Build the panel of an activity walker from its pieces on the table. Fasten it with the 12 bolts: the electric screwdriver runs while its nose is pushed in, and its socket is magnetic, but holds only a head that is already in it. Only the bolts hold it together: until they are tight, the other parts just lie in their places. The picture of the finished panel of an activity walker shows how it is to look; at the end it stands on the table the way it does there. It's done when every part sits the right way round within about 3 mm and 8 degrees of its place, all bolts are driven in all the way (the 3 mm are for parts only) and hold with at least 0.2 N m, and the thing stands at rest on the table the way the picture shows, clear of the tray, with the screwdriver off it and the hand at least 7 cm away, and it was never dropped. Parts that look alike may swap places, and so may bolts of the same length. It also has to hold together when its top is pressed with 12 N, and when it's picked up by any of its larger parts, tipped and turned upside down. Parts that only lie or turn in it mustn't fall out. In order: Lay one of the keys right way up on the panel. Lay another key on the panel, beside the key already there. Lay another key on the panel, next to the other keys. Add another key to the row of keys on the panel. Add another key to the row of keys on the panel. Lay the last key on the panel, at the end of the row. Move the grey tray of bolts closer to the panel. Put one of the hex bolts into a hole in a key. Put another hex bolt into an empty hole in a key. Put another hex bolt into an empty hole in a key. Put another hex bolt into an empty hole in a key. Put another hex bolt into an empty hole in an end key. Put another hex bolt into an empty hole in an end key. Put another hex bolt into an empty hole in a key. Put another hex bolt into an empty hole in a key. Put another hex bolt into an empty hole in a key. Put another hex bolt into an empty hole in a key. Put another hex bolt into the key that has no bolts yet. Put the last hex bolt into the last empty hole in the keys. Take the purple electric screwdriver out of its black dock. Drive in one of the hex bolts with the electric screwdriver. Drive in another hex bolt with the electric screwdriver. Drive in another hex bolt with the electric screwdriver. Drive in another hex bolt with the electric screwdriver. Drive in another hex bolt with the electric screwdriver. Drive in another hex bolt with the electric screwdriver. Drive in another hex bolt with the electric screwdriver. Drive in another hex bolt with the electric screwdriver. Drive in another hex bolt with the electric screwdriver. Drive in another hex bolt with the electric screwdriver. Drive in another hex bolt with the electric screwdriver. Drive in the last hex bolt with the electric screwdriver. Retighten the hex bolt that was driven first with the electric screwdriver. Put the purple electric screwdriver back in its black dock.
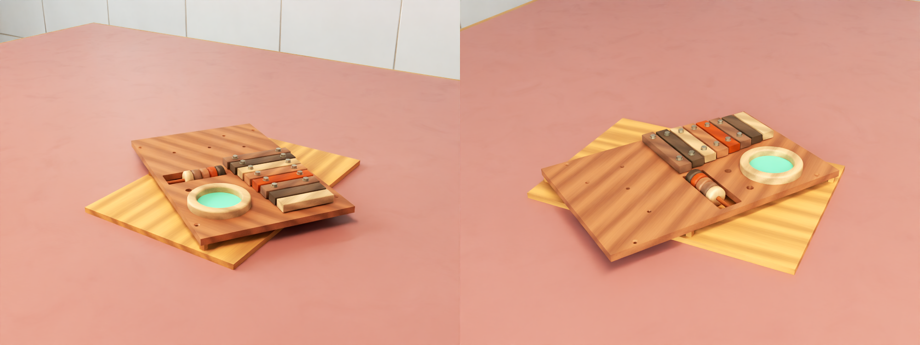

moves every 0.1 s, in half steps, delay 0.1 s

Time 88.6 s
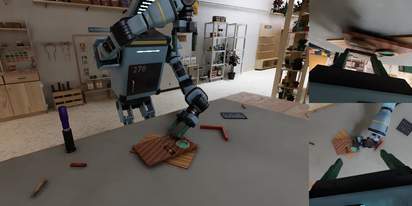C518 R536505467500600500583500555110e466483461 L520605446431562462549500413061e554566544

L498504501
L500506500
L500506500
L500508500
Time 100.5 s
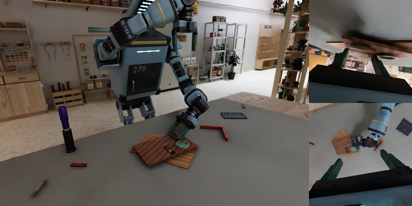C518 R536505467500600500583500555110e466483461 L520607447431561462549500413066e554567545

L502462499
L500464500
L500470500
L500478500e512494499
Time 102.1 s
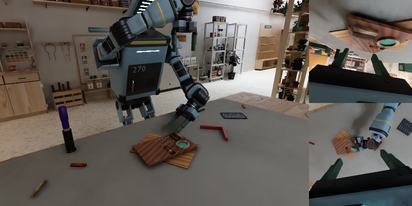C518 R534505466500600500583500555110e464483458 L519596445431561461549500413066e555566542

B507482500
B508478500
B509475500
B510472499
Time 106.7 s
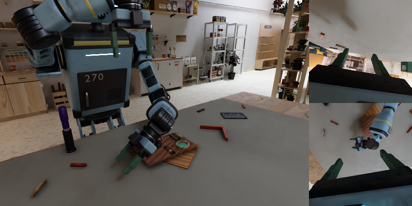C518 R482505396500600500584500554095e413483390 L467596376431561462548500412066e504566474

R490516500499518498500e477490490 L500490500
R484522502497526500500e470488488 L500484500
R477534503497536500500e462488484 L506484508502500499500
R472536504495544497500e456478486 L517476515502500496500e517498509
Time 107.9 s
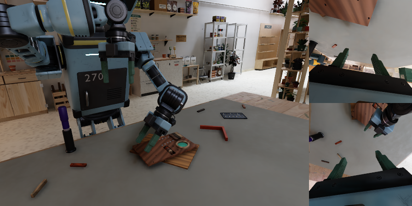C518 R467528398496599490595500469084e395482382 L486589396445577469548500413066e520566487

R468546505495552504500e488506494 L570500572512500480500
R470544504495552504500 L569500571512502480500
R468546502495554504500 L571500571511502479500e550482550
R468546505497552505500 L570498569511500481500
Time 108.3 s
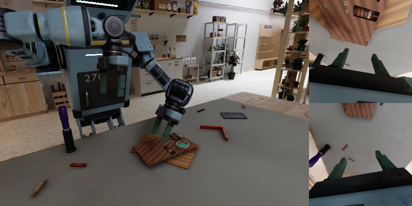C518 R460539398490599488575500434084e392484381 L501589412457587476548500412066e530565498

R468546505497552505500 L569498571511500481500
R470546504497552505500 L567498572512500480500
R470548504498550507500 L570500572512500480500
R470548504499552506500e488514494 L571502571512502480500
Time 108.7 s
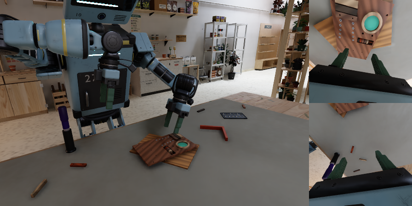C518 R452550399481598492539500408084e390489379 L518588430473595485549500413066e541559513

R470546504499552506500 L571500571512502480500
R468546505499552506500 L570498572511500481500
R468548505499552506500 L567500569511500481500
R467546503501552507500 L565500566511500481500
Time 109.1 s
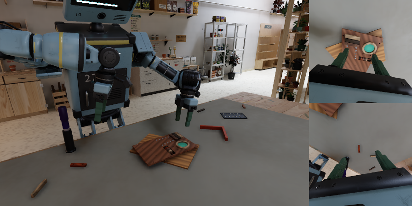C518 R445561400475597500500500400084e386493377 L534588446487599493548500412066e546553526

R467546503501552507500 L557500557509500483500
R468546502502550506500e471536492 L546500545507500487500
R468546502503550508500 L532500531505500491500
R468546502506550511500 L519500518503500495500
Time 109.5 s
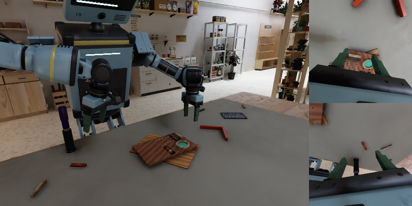C518 R438571401472595512462500408084e380501375 L545588458498600499548500412066e549548534

R470544504507550512500 L509500511
R470544504510550513500
R470544504511548511500 L500500500
R470544504514548512500
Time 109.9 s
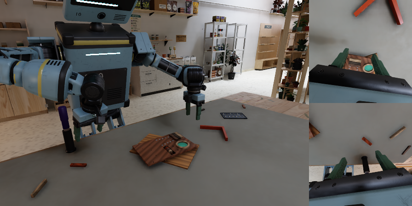C518 R431581401471591529430500429084e373508375 L547588460500600500548500412066e549547536

R471544502516548510500
R470544504516548510500
R470544504516548508500
R470544504518550506500
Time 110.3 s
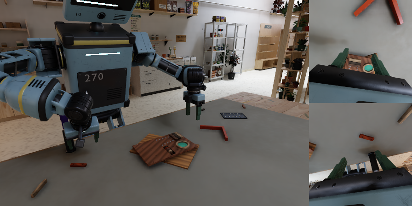C518 R425591402478584549409500460084e364516375 L547588460500600500548500412066e549547535

R471542502517548505500
R471542502517544502500e449522510
R477540503514536502500
R481536502510530500500
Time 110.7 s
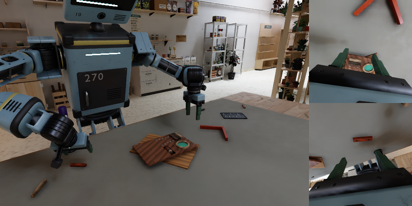C518 R418601403496576565400500494084e353522377 L547588459500600500548500412066e549548535

R487528500507520499500
R493524501504512499500
R497516500
R500510500
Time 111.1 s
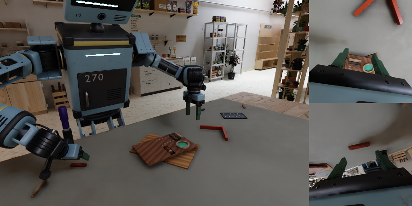C518 R416606403505573568400500507084e349525379 L547588459500600500548500412066e549547535

R501506502500500500500
hold
hold
hold
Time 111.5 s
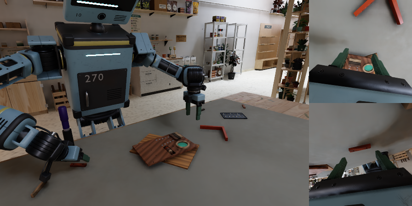C518 R416607403505573568400500507084e350525379 L547588459500600500548500412066e549547535

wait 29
R500500500500500500491
R498502501
R497508500
R497514500
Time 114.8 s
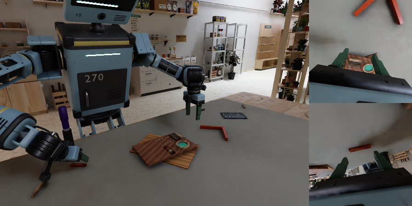C518 R416608403505573568400500507075e350525379 L547588459500600500548500412066e549547535

R498518501
R498520501
R500518500
R500514500
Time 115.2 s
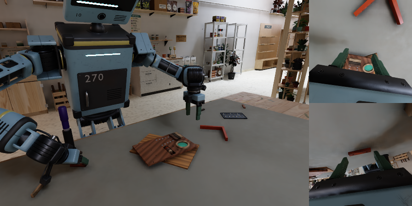C518 R415612403505573568400500507075e351528379 L547588459500600500548500412066e549547535

R500510500
R500508500
hold
hold
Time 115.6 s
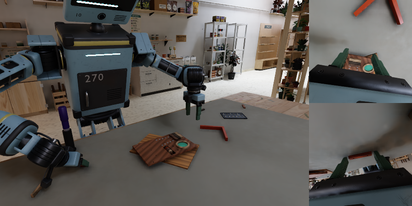C518 R415614403505573568400500507075e351528379 L547588459500600500548500412066e549547535

R500500500500500500479
hold
hold
hold
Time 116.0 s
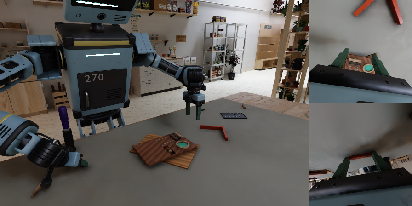C518 R415614403505573568400500507065e351528379 L547588459500600500548500412066e549547535

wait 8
R500496500
R500494500498498501500
R500490500493492501500
R503488500487484500500
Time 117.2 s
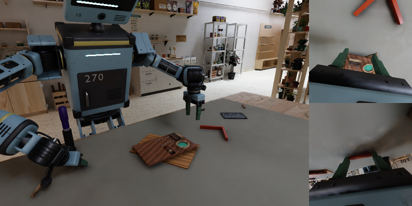C518 R415613403503575566400500505065e351527379 L547588459500600500548500412066e549547535

R502488499480474501500
R500492500474468500500
R500492500469464496500
R500492500467460493500
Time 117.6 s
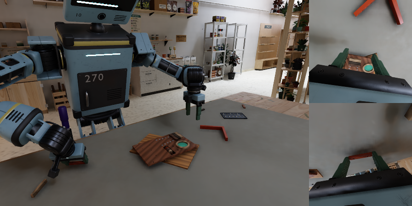C518 R415611403491586551402500482065e355523377 L547588459500600500548500412066e549547535

R500492500468458492500
R500494500470460491500
R500492500470460485500e505476496
R498492501472460484500
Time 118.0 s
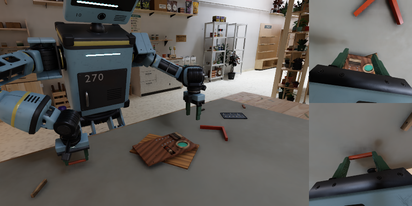C518 R415609403486595528410500456065e357519376 L547588459500600500548500412066e549547535

R498492501474460483500
R500494500474460480500
R499496498474460477500
R497498500476460476500
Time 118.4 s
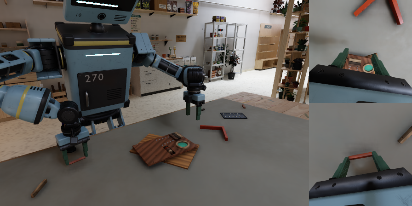C518 R415608403496600505428500430065e355516376 L547588460500600500548500412066e549547535

R498500501480460475500 L500500500
R500504500482460474500e442518520
R500506500484460470500e427528530
R499508498485460468500e422526536
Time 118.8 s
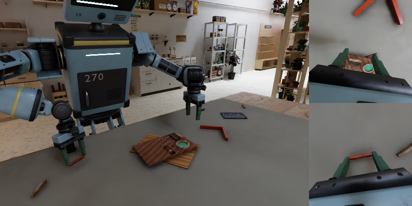C518 R415608403516598491453500412065e345518379 L547588459500600500548500412066e549547535

R499508498488460469500e423520541
R500506500490460467500e425514544
R500508500494460467500e431510545
R498508501497460467500
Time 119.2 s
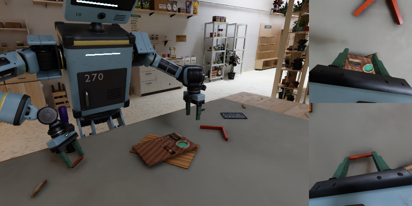C518 R415610403545589494486500401065e325523390 L547588460500600500548500412066e549547535

R499508498498460466500
R499508498500462467500
R500506500502468473500
R501506502504474476500
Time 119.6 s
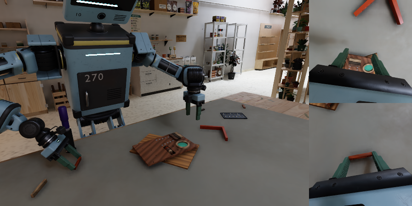C518 R415612403564576510515500401065e321519392 L547588460500600500548500412066e549547535

R503508498504480482500
R502508496503484488500
R499508498502490493500e525490483
R497506500
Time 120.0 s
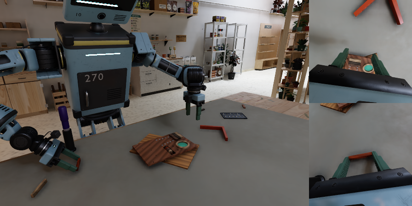C518 R415613403570569519526500403065e328515387 L547588459500600500548500412066e549547535

R497504502
hold
R500504500
hold
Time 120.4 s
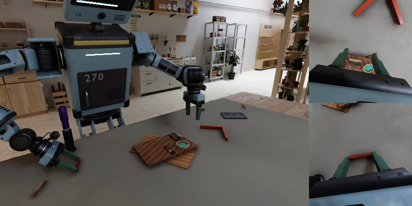C518 R415613403571568519526500404065e328516387 L547588460500600500548500412066e549547535

hold
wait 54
R500502500500498500519
hold
hold
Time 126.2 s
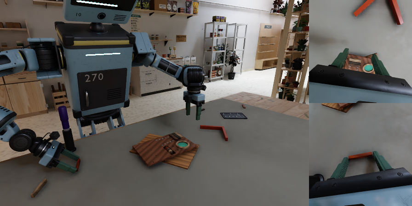C518 R415614403571568520527500404079e328516387 L547588460500600500548500412066e549547535

hold
hold
R500498500
R500492500
R500482500
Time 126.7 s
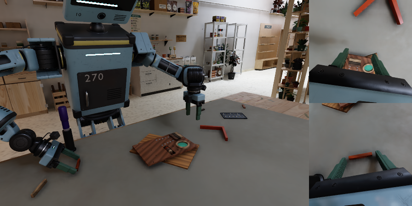C518 R415613403571568520527500404084e328515386 L547588459500600500548500412066e549547535

R501478502500502500500
R501486502
hold
hold
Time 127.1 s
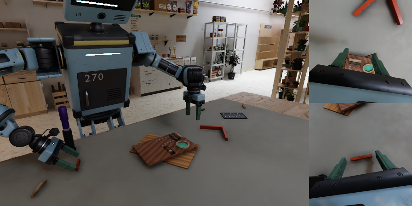C518 R415610403571568519526500404084e327513387 L547588460500600500548500412066e549547535

hold
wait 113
R503498498498500501500
R511494491496504501500
R518492484493508501500
